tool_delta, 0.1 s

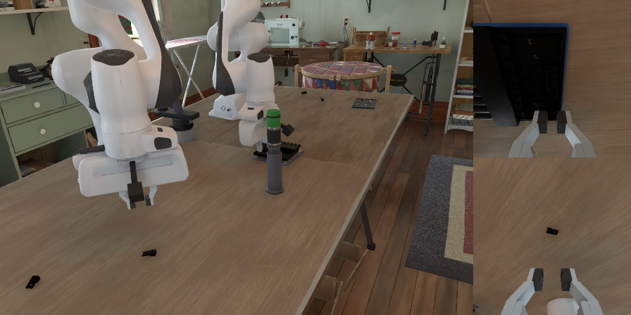R -212 361 653, 0 100 0, -96 0 -27, 21. L 57 447 1127, 1 100 0, -55 0 -84, 11. Camera 1251, -2 39 92, 100 6 0

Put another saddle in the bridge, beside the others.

L500500503500500500496
